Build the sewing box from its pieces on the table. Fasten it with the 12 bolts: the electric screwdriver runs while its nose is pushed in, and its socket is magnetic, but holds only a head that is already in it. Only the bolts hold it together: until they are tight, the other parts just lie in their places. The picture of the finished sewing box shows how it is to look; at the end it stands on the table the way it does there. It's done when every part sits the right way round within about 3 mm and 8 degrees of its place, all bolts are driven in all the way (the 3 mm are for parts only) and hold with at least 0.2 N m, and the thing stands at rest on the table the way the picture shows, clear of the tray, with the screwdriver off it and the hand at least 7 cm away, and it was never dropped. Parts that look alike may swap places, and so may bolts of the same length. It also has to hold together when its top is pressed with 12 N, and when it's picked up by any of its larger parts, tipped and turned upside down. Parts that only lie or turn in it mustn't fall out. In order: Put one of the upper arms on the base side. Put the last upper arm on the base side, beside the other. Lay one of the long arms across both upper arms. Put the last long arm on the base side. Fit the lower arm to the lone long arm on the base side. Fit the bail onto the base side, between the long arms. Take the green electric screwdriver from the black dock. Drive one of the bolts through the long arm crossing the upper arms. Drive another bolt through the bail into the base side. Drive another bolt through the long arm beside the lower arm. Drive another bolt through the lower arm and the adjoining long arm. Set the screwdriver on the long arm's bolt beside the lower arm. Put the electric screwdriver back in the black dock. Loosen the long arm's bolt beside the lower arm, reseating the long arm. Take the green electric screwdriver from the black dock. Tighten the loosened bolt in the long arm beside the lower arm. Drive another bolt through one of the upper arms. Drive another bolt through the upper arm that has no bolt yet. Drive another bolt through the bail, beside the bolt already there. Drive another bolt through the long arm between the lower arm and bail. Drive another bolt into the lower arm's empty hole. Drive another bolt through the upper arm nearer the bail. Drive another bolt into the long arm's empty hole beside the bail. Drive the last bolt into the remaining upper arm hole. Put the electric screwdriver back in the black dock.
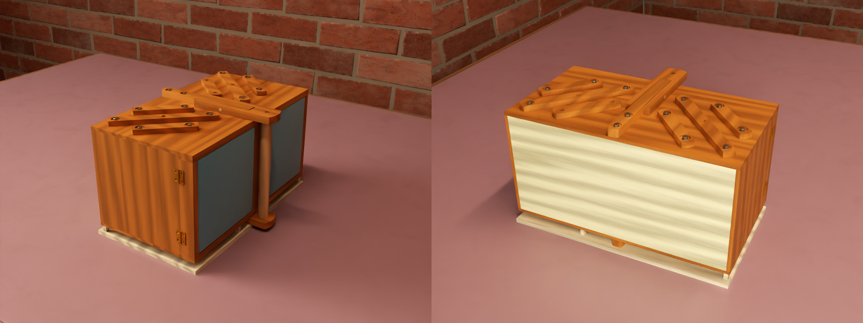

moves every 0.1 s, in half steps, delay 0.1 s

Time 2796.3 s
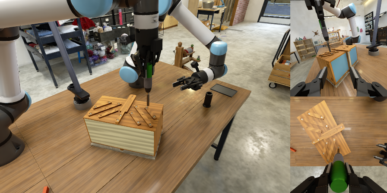C535 R498572387501600500569500572031 L536610424415503447448513585055

L512508510514488515500
L508504506508492509500
hold
hold
L500500500
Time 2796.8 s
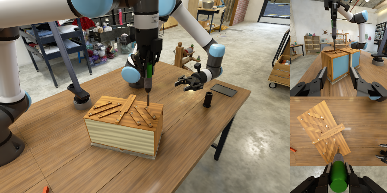C535 R498572387501600500569500572031 L539611426420499440440500580055

hold
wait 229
R499502501
R496504504
R494508508
R495508507
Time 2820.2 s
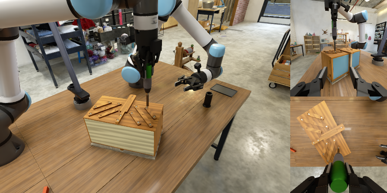C535 R498574388501600500569500572031 L539611426420499441441500580055

R497508503
R500504500
R500504500
hold
R499504499
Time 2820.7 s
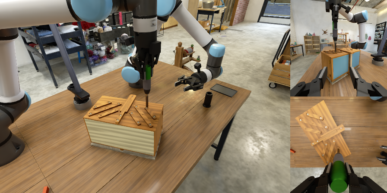C535 R497575388501600500569500572031 L539611426420499441441500580055

hold
R500506500
R500506500
hold
R499506499
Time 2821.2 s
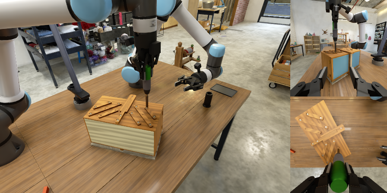C535 R497575388501600500569499572031 L539611426420499441441500580055

hold
R500508500
R500508500
R499508499
hold
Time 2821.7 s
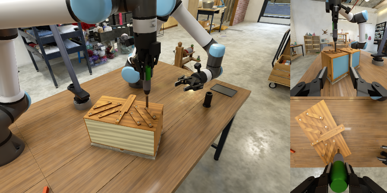C535 R497576388501600500569499572031 L539611426420499441441500580055

hold
hold
hold
hold
hold
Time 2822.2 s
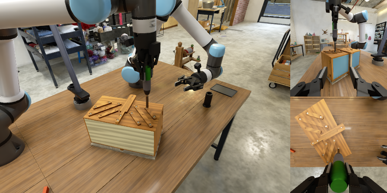C535 R497576388501600499569500572031 L539611426420499441441500580055

hold
hold
hold
hold
hold
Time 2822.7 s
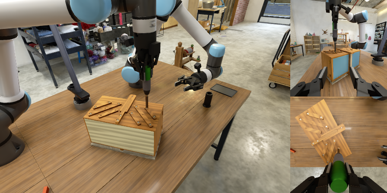C535 R497576388501600499569500572031 L539611426420499441441500580055

hold
hold
hold
R499508501
hold
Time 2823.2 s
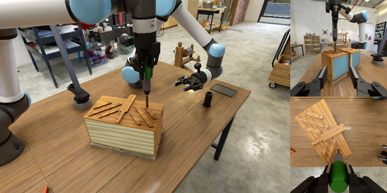C535 R497576388501600499569500572031 L539611426420499441441500580055

hold
hold
hold
hold
hold
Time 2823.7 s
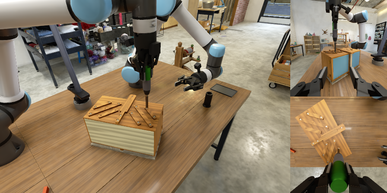C535 R497576388501600499569500572031 L539611426420499441441500580055

hold
hold
hold
hold
hold
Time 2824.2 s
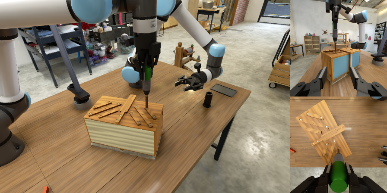C535 R497576388500600499569500573031 L539611426420499441441500580055

hold
hold
hold
hold
hold
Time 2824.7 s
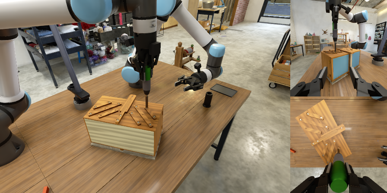C535 R497576388500600500569500573031 L539611426420499441441500580055

hold
hold
hold
hold
hold
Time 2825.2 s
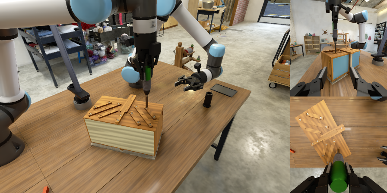C535 R497576388501600500569500572031 L539611426420499441441500580055

hold
hold
hold
hold
hold
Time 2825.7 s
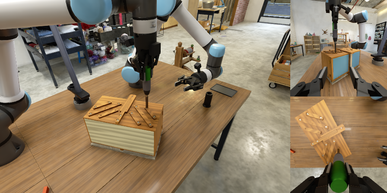C535 R497576388501600500569500572031 L539611426420499441441500580055

hold
hold
hold
hold
hold
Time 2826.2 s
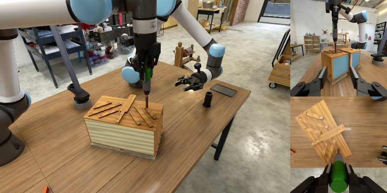C535 R497576388501600500569500572031 L539611426420499441441500580055

hold
hold
hold
hold
hold
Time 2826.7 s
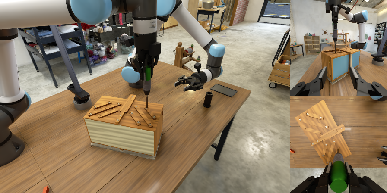C535 R497576388501600500569500572031 L539611426420499441441500580055

hold
R500504500
R500502500
R500502500
R500500500
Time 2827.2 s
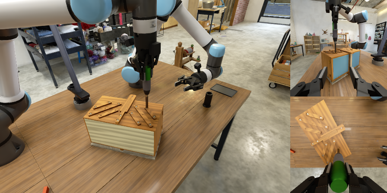C535 R497576388501600500569500572031 L539611426420499441441500580055

R500498500
hold
hold
R500496500
hold
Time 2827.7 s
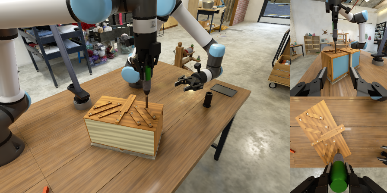C535 R497576388501600500569500572031 L539611426420499441441500580055

hold
hold
hold
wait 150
R500498500
hold
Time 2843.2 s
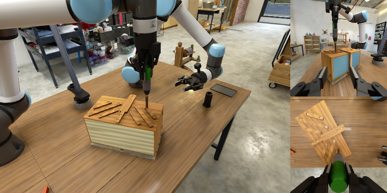C535 R497576388501600500569500572031 L539611426420499441441500580055

R500500500
hold
R500502500
hold
hold
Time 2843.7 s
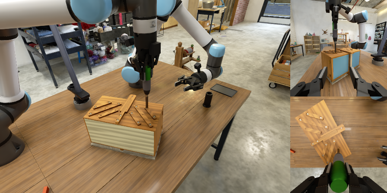C535 R497576388501600500569500572031 L539611426420499441441500580055

R501504501
hold
R500506500
hold
hold
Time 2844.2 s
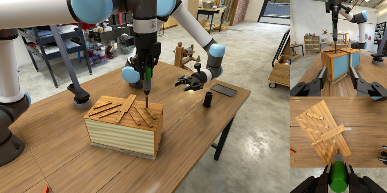C535 R497576388501600500569500572031 L539611426420499441441500580055

hold
R501506501
hold
hold
hold
